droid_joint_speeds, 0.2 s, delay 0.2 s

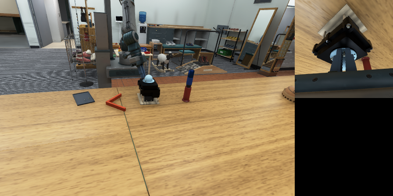R joints 102 22 5 117 36 30 -83, 65 -497 142, 29 -30 -91, 70 72 -2, 6. Torso joints 453. Base. Camera -184 -1333 458, 28 84 -47, 95 -29 6

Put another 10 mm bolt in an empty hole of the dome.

[0.01, 0.02, 0.01, 0.00, 0.02, -0.02, -0.03, 0.97, 0.000, 0.000, 0.000, 0.00]
